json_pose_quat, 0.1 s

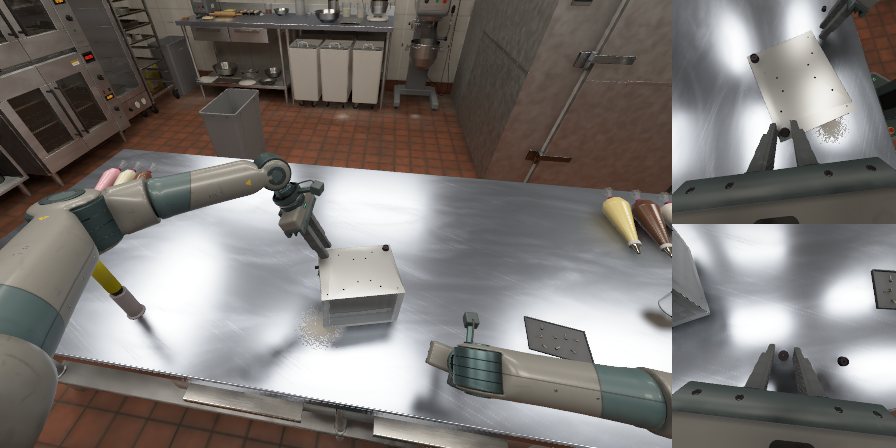R 456 -218 18, 41 -11 -90, -26 -96 0, 34. L 638 122 170, 0 -42 -91, -100 0 0, 25. Camera 137 13 752, 71 11 -69, 15 -99 0
{"right": {"position": [0.456, -0.218, 0.018], "rotation": [0.029, 0.967, -0.129, 0.217], "gripper": 0.034}, "left": {"position": [0.638, 0.122, 0.170], "rotation": [0.152, 0.689, -0.692, 0.154], "gripper": 0.025}}

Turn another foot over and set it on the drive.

{"right": {"position": [0.456, -0.217, 0.018], "gripper": 0.010}}
